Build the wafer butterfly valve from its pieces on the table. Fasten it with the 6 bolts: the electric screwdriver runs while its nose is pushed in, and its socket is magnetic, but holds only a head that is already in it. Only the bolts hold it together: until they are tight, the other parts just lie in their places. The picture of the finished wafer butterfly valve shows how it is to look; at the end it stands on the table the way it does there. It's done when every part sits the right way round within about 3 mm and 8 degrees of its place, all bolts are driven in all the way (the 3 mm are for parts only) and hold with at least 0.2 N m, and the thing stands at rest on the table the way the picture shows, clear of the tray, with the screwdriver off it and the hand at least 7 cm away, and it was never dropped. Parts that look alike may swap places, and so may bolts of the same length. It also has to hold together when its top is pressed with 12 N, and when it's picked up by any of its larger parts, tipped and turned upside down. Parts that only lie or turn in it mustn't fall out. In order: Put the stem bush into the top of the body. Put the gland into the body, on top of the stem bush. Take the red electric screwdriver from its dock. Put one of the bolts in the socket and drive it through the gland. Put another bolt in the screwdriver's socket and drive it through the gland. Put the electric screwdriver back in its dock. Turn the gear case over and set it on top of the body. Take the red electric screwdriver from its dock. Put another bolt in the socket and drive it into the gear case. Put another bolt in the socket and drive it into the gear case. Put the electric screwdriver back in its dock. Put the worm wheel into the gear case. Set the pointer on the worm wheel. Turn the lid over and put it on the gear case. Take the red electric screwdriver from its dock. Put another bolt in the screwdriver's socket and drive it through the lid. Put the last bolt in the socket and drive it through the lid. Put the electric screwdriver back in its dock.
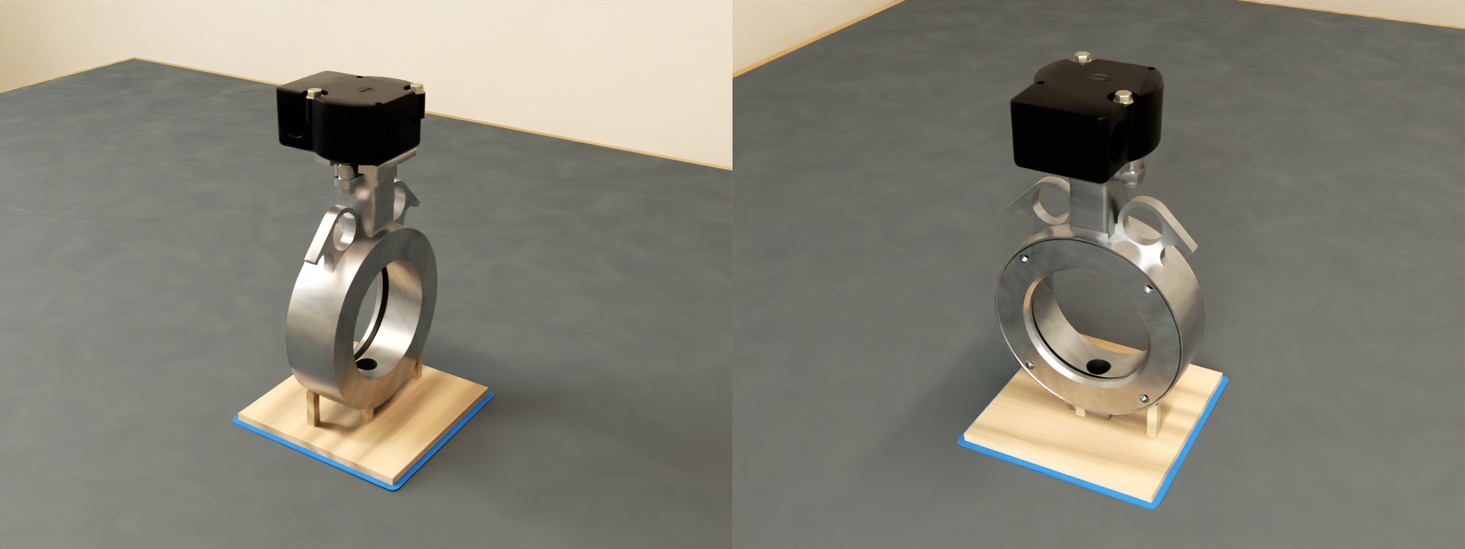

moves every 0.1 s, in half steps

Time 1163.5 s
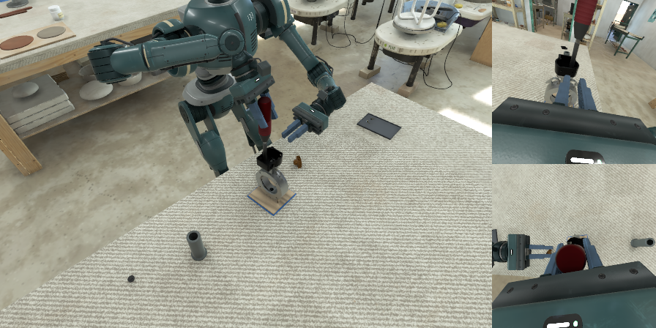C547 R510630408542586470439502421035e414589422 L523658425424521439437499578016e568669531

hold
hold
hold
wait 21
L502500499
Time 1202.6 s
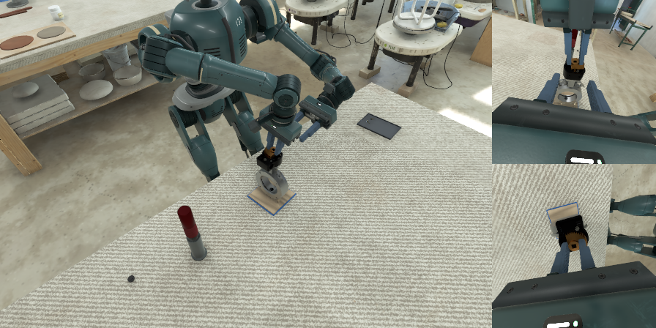C547 R513657410489599509428486568020e448585418 L527652422426531440437499578052e570658526

R500514500
R500514500
R500510500
R500508500
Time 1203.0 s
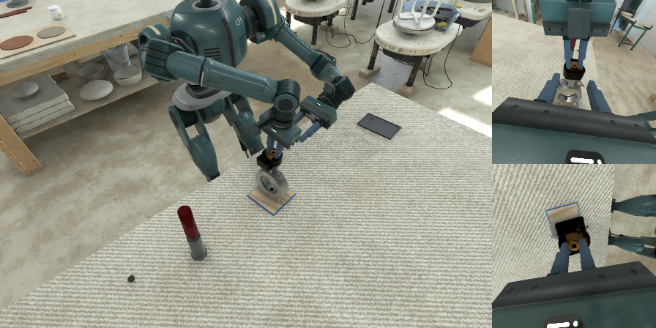C547 R513660411489599509428486568020e448586418 L527652422426531440437499578052e570658526

R500506500
R500504500
hold
R501502497497500497500
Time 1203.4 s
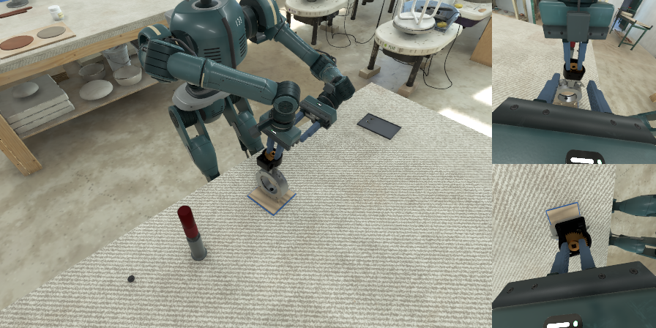C547 R513661411489599509428486568020e449587418 L527652422426531440437499578052e570658526

R502502499496500495500e489504494
R503500501495500493500
R500502500492500492500
R500504500491500491500
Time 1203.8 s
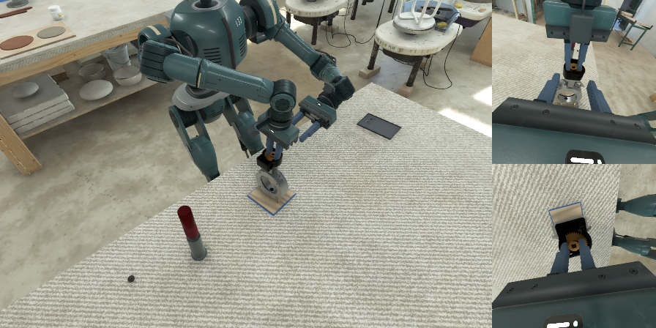C547 R513662410493600504427492568020e446586417 L527652422426531440437499578052e570658526

R500504500491502491500
R501502502491500491500
R501504502494500492500
R500504500495500493500
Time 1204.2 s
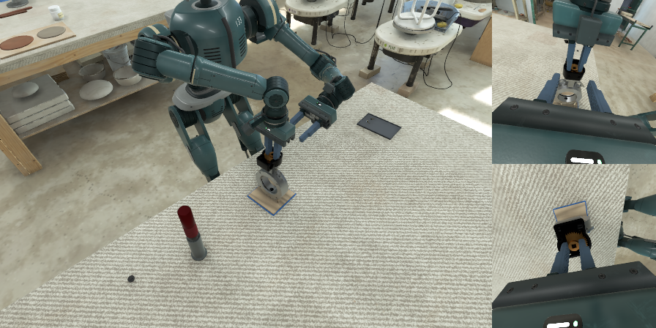C547 R513662411500600498428501569020e442584417 L527652422426531440437499578052e570658526

R500504500
R500504500499500498500
L500500500
hold
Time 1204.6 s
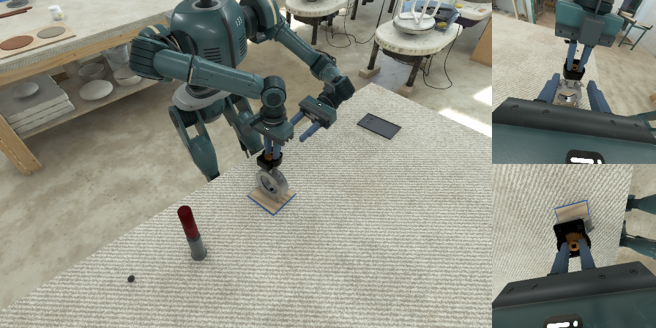C547 R513662411502600497427504569020e441584416 L527652422426531440437499578052e570658526

hold
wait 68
R500504500500500500514
R500504500500500500507 L506498504
R500502500 L511496510
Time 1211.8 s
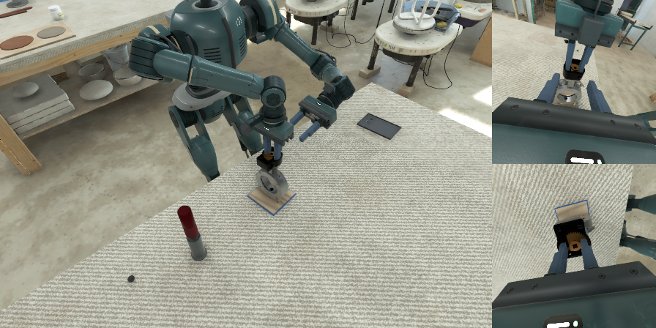C547 R513662411502600496427504569029e441584416 L528652422426531440437499578052e570658527

R500496500 L518490521
R499486498 L525484533499500503500
R497472497 L527476547496500506500
R489464496 L526470558494500507500
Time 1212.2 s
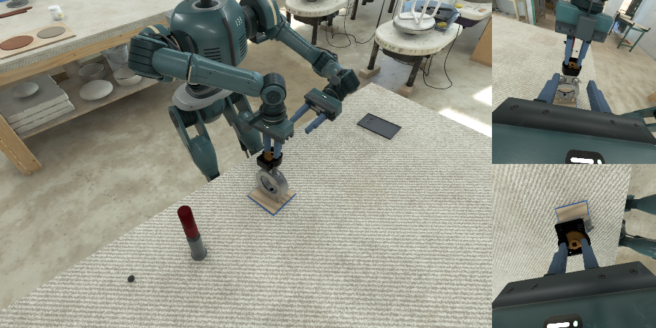C547 R513659410502600497427504569027e440583417 L533648429426529440437498577052e573658533

R471466484 L528468564494500507500
R454474470500498500497 L529468566492502508500
R438482460 L527468565492502508500
R428486455501498502506 L527468565493500510500
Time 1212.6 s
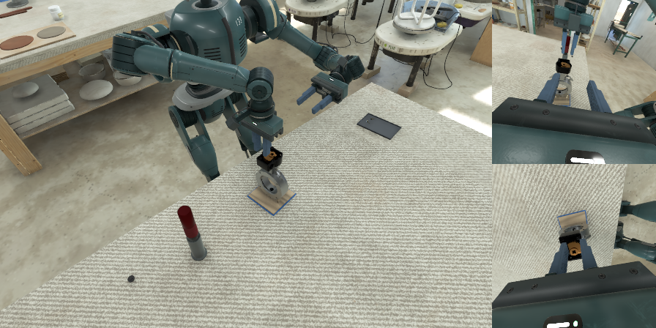C547 R503653405502600496427504568024e429581416 L539641444424522439437499578052e576658547

R422486453e426520487 L528468564493500510500
R423486451 L528468564493502510500
R423488449500498500500 L525470561492502508500
R425488450500498500497 L523472557494500507500
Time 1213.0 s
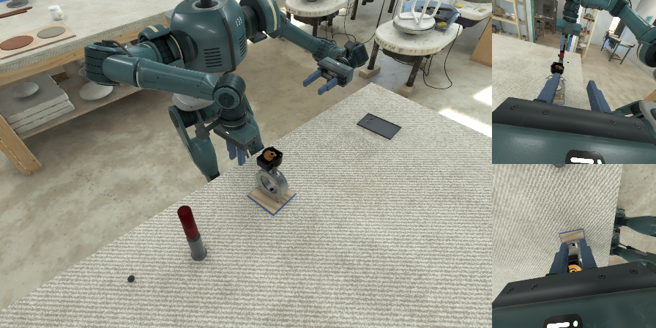C547 R486650394502600497426504567023e413585414 L545634458423513438437499578052e577658560

R426488452499498503507 L518478545496500506500
R424488453499498503500e444526501 L512484527
R425490454 L505492511
R425490454500498500497 L501498502
